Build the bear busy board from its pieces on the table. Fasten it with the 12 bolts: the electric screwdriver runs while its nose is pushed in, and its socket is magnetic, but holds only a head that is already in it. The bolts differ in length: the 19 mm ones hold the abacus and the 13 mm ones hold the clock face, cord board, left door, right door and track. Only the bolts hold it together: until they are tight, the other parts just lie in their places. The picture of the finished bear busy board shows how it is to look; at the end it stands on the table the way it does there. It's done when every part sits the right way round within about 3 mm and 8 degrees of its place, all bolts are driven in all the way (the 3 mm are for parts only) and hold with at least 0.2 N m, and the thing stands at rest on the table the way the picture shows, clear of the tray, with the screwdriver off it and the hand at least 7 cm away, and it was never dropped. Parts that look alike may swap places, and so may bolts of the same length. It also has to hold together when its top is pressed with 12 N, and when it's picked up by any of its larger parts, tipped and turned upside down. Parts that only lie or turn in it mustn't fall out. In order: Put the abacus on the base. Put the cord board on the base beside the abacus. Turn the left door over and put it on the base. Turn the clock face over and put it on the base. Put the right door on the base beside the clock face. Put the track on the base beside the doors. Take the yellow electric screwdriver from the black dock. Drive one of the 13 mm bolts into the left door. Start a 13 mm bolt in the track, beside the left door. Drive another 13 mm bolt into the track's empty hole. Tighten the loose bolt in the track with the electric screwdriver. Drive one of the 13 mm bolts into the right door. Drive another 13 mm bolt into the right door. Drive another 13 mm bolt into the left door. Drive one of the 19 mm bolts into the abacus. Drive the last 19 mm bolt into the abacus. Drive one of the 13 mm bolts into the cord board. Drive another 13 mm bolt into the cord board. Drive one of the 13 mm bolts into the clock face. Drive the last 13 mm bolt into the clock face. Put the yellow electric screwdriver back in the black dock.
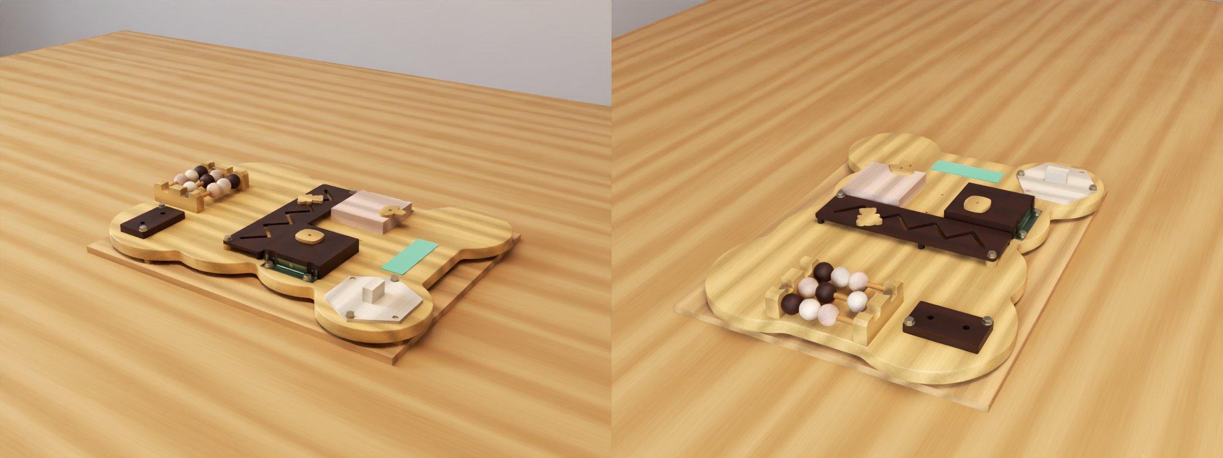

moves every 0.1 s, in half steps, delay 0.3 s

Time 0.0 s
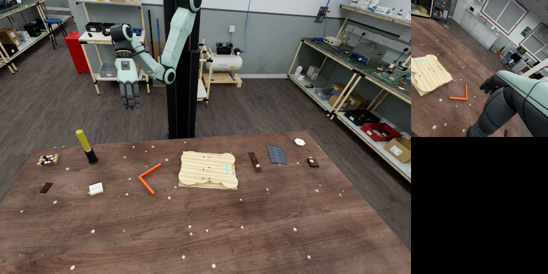C542 R427622437499600499526499404115t519487648i527625649m505626650r484626645e449627513

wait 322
R497500490
R492498473
R483498448
R474500423
R468500413
R468498413
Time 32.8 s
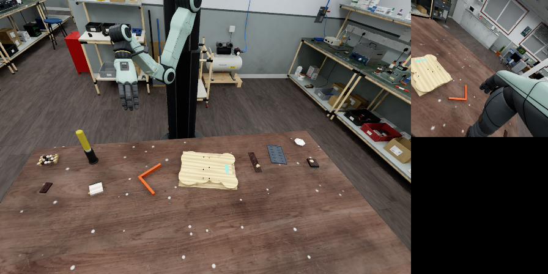C542 R426622433499600499527500404115t519487648i527625649m505626650r484626645e447624509

R474496428
R484498450
R491498471
R496498489
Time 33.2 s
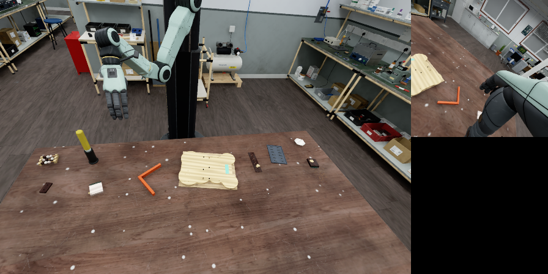C542 R419622414500600500527500404115t519487648i527625649m505626650r484626645e442615498

hold
hold
hold
hold
